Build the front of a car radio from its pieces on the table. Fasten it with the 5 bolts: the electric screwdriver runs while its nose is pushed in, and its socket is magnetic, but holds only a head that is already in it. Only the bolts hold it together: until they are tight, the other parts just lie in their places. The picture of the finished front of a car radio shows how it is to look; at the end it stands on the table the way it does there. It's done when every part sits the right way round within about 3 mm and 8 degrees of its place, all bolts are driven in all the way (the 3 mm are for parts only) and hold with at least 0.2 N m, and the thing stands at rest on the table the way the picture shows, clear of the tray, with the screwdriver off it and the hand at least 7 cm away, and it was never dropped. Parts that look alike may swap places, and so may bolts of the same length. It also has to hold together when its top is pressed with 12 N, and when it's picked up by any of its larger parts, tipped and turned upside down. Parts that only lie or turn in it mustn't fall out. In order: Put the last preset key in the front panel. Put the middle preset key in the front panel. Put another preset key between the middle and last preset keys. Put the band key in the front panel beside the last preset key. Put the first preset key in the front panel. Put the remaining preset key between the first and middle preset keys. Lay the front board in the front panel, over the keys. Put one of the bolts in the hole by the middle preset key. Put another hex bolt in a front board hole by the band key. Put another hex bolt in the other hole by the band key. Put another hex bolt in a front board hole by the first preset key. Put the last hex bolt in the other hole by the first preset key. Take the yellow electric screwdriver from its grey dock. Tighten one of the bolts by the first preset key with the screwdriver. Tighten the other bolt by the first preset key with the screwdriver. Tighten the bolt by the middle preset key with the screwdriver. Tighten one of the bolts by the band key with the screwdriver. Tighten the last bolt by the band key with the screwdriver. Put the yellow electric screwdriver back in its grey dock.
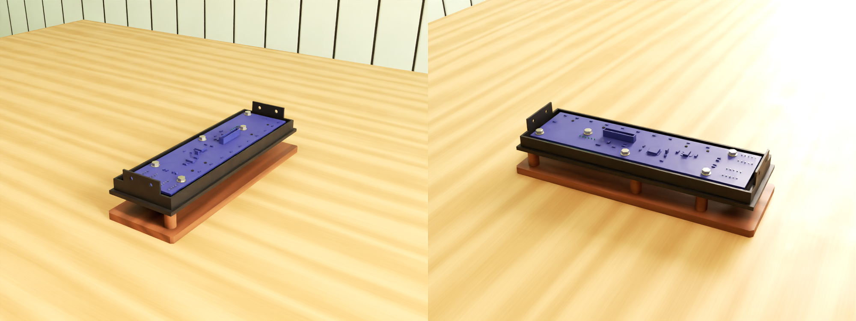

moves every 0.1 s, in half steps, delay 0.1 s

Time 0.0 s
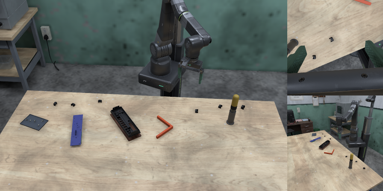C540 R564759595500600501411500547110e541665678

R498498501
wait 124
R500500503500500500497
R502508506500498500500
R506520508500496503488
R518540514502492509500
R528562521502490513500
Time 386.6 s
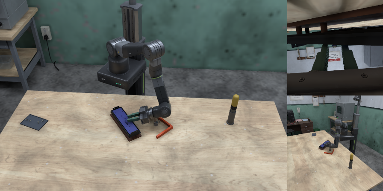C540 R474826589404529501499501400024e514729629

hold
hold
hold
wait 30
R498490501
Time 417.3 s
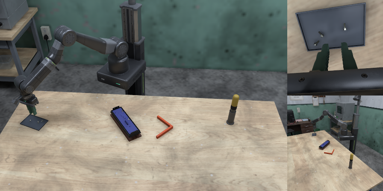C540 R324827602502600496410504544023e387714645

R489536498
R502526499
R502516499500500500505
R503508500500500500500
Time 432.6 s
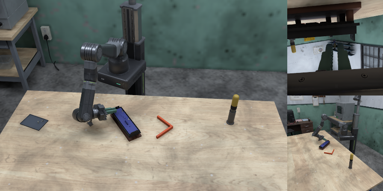C540 R455823606583527548450500587009e428723615

R500506503498500504500
R501506502
R501506502
R501506502
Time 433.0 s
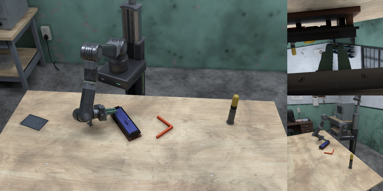C540 R455824606583529548450500587009e429723615

R500506503
R500508503
R500508503
hold
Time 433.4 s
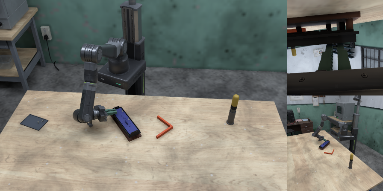C540 R455826606583529548450500587009e428725614

hold
hold
hold
hold
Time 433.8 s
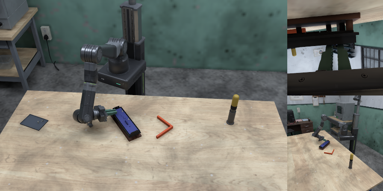C540 R455826606583529548450500587009e428725614

R500500500500500500515
R500500500500500500505
hold
hold
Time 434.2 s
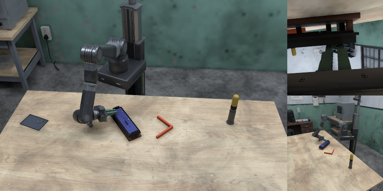C540 R455826606583529548450500587018e428725614

hold
hold
hold
hold
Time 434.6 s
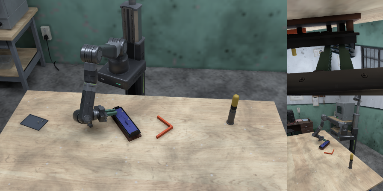C540 R455826606583529548450500587014e428725614

hold
hold
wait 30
R500498503
R501490504
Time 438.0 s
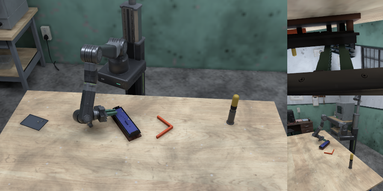C540 R455826606583529548450500587014e428725614

R501478504
R497466502497498502500
R491462502496494505500
R483468500491488512500
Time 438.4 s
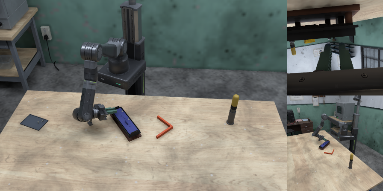C540 R455822606582530548450500586014e429721616

R473480500486482518500
R467488500484478522500
R464492499485476524500
R463492497485474524500
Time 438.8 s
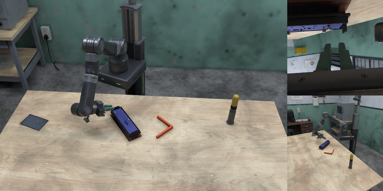C540 R449818606572544554440501580014e432713620

R462492499486472525500
R462492499488472524500
R464492499488472524500
R464492499490472523500
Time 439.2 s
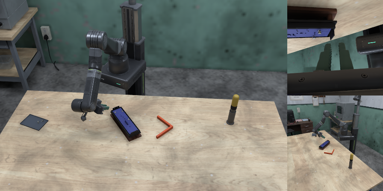C540 R441816605551561561425496566014e437708622

R463492500491470522500
R460496500491468522500
R458496501494468522500
R461496501496468521500
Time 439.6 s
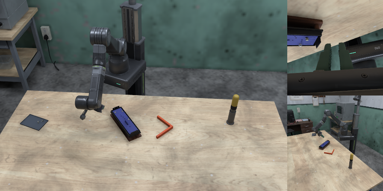C540 R433815604525572565414487549014e442704625

R460496500496468521500
R460496500497468520500
R462498499499468518500
R462498499502466519500
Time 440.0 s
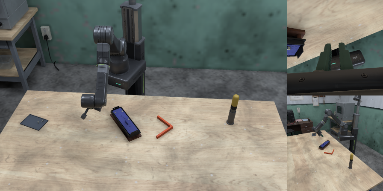C540 R424814604498576565408474528014e447702625

R460496500502466519500
R460496500503466518500
R460496500505466516500
R460498500506466515500
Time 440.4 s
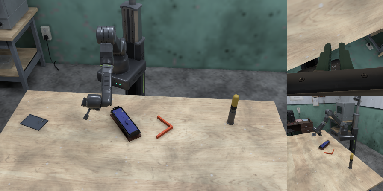C540 R415814604472573563408461504014e450702625

R458496501508464514500
R458498501510464513500
R458500501511466512504
R458502501512466513500
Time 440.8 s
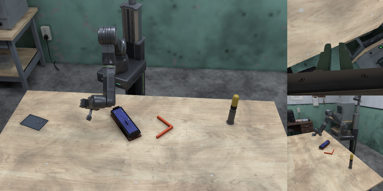C540 R406814603449565556415453477014e452703624

R457502499513466510500
R457500499514466509500
R457500499514466509504
R457502499515466506497
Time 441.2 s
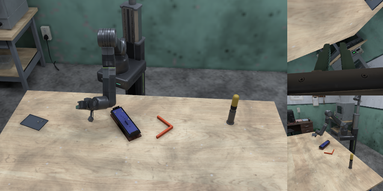C540 R397814603431555547428450452018e451705623

R454502499516466505500
R452502499516466505500
R449504498518466504500
R449506498517466502500
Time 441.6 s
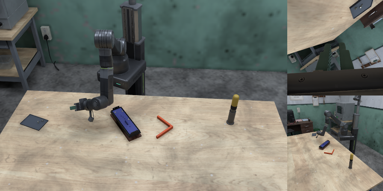C540 R387815602418546534445454430015e446707622

R446508498517468500500
R444508499517468500500
R441508501517466500500
R438508501519466498500
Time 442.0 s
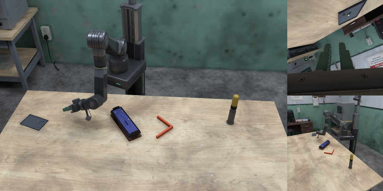C540 R375817601411542519465465413015e437708622

R437508499518466497500
R436512498518466497500
R435514496518466497500
R432516496518466497500
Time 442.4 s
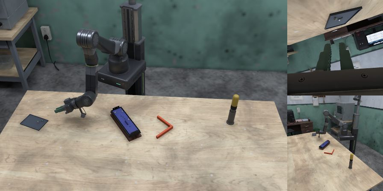C540 R361819600409542502488479403015e422708627

R430516497516466498500
R432518499514466499500
R435520496514468499500
R445524496513474500500
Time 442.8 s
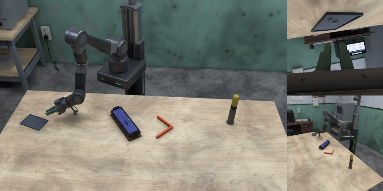C540 R346823599412544485513492401015e404710634

R460528497510480503500
R479530498506488501500
R493530500
R500524500500498500500
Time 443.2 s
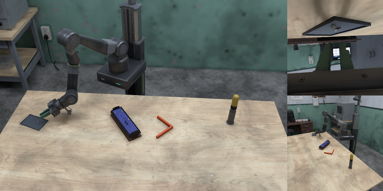C540 R337829598414545475528500404015e393715639

R501516502
R501506502
hold
hold
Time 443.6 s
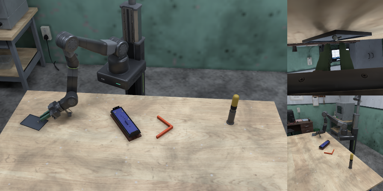C540 R337833598415545475528500404015e391719637

hold
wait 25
R503500500498502501500
R506502501498506501500
R508502501500510500500
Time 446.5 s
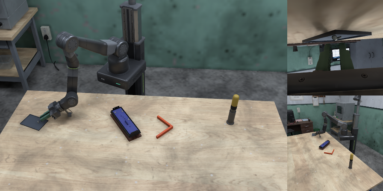C540 R337834598414545475527499404015e392719637

R508500501500510500500
R506502501498506501500
R504506502
R501508502
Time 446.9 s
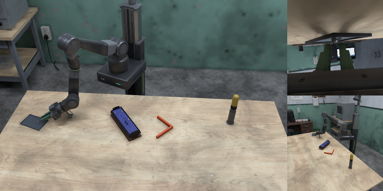C540 R338834598413545480522499402015e394720634

R501508502
R501510502
R501510502
hold
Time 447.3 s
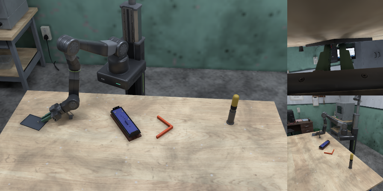C540 R338837598413544480522499402014e393722634

hold
R501502502500502500486
hold
hold
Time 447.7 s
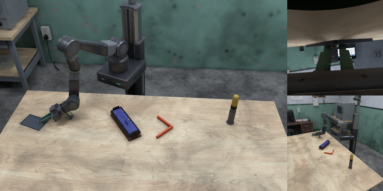C540 R338837598412544481521499402015e393723633

hold
hold
R501498502500500500500
hold
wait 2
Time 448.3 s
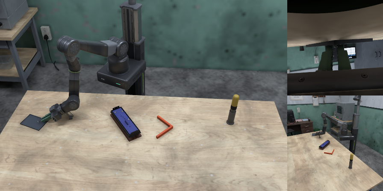C540 R338837598412544481521499402009e393723633

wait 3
R500494500
R500488500
R501480502
R501478502
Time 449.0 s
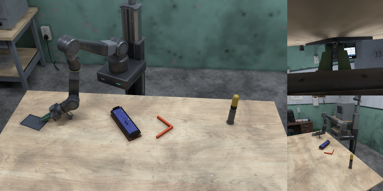C540 R338835598412544481521499402009e394722633

R501486502
hold
hold
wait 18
R503486500
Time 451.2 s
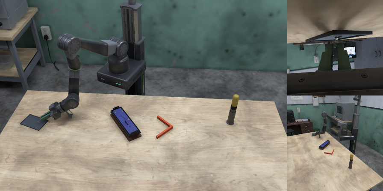C540 R338833598412544481521499402009e395720634

R504474499
R522462496498502497500
R545456494496506495500
R570458487496510491500
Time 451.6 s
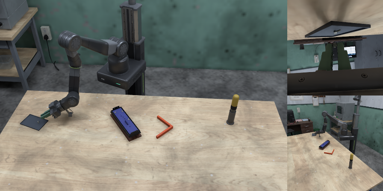C540 R340829598413545481521498402009e397715635

R588466481492514486500
R597468480489516486500
R603468481488514484500
R603470481487514482500
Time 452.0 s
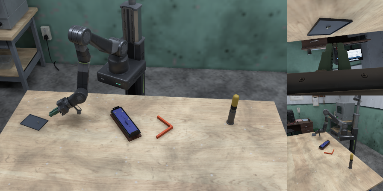C540 R357821594415551486511491401009e415705632

R603472481487514482500
R606476481487514482500
R608478482486516481500
R606482481483516478500
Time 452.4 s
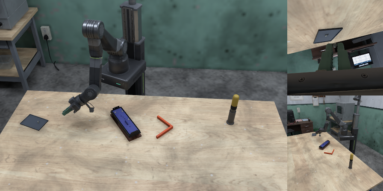C540 R380815590422561488499480402009e434696633

R604488480482516476500
R603488481484516475500
R604484482482516473500
R602488484481518472500
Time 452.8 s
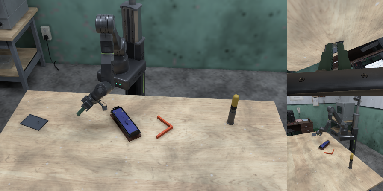C540 R404812585432572489483469406009e451690636

R601492485483518470500
R598496484484518469500
R595498484486518468500
R592502483487518470500
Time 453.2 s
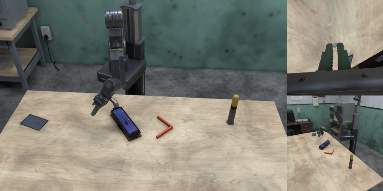C540 R426810581447584486463463415009e461686641

R590502483489520468500
R588502481489520468500
R587504483490520467500
R587504483490518467500
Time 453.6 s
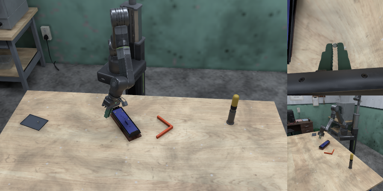C540 R446811577466593485443467425009e468685644

R587504483492520466500
R588508484495520466500
R586512485495520466500
R585514487496520468500
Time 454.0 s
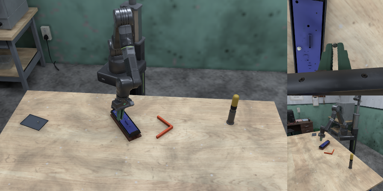C540 R466813573487598483426479436009e473686644

R580518487497520470500
R567522490498516474500
R548526494498512481500
R524532499499506488500
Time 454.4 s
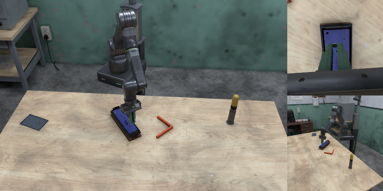C540 R484817570506598481415495448009e477689641

R511534502
R501528502500500497500
R500518503
R498506501
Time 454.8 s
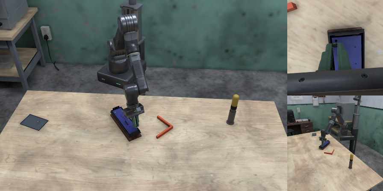C540 R487824569511597480413500451009e479693637

hold
hold
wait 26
R498500501
R499504498503500500500
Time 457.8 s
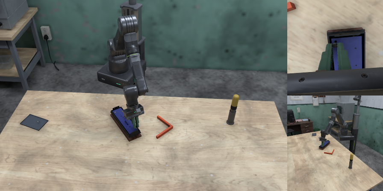C540 R487825569511597481413500451009e479694637

R500506497
R499506498
R498506501
R500506503
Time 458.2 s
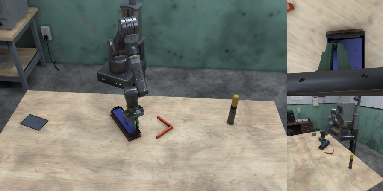C540 R487827568511598482413501451009e479695635

R500508503
R500508503
R501506502
R501502502
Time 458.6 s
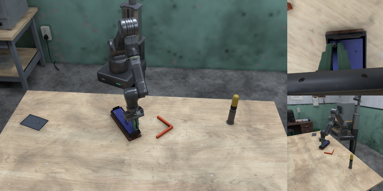C540 R487828568511598482413500451009e479696634

R500498503
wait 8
R501498502500500500514
R501498502500500500505
hold
hold
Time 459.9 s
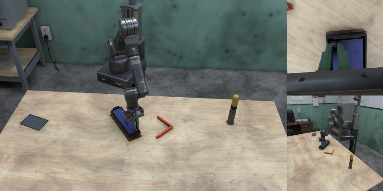C540 R487828568511598482413500451009e480696634

R498498501
hold
hold
hold
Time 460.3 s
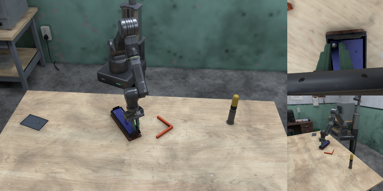C540 R487828568511598482413500451014e479696634

hold
hold
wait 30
R500492503
R500482503
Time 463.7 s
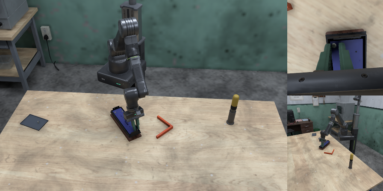C540 R487828568511598482413501451014e479696634

R494468505
R485458506
R459456508501502502500
R428466514505504504500
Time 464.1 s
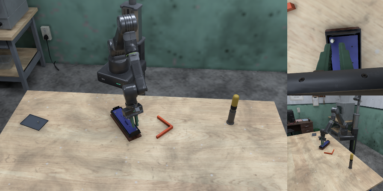C540 R485821569511598482413500451014e478692638

R408474517505504504500
R397478519505504504500
R395482523505506504500
R396484525505506504504
